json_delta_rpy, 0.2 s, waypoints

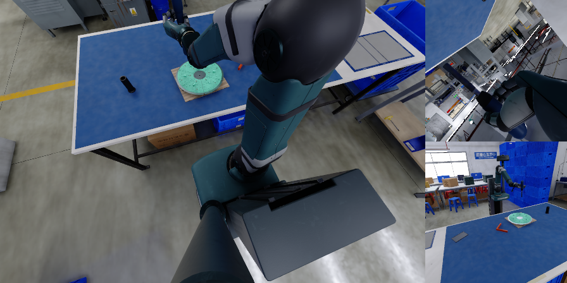R 634 64 398, 89 -46 3, 46 89 0, 22, tips 16 30 123, 21 67 125, 5 67 124. Base. Camera -7 155 725, 34 -12 -93, -33 -95 0

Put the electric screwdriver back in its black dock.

{"arm": {"position": {"x": -1.5, "y": 17.1, "z": 0.9}, "rotation": {"roll": 0.0, "pitch": 0.0, "yaw": 2.0}, "grip": 0.08, "thumb": {"thumb_x": 1.6, "thumb_y": 22.9, "thumb_z": -8.0}, "index": {"index_x": -1.0, "index_y": -16.9, "index_z": -6.2}, "middle": {"middle_x": -0.2, "middle_y": -7.2, "middle_z": -2.3}}, "base": {"forward": -0.2, "left": 0.0, "turn_left": -0.4}}
